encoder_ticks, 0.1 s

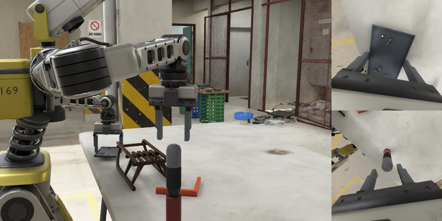R joints 131 86 -119 127 -81 98 -19, 312 -345 249, 0 0 -100, 87 -50 0, 56. L joints -23 63 3 125 -123 87 98, 272 361 30, -1 0 -100, 93 -36 0, 96. Torso joints 404. Base. Camera 22 -1134 447, 32 93 -16, 95 -32 0
3537,3026,695,3496,1131,3162,1833,56,1783,2762,2079,3468,646,3040,3166,96,404,0,0,2048

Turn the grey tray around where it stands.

3537,3028,695,3496,1130,3162,1832,56,1788,2739,2088,3473,632,3065,3260,80,404,0,0,2048
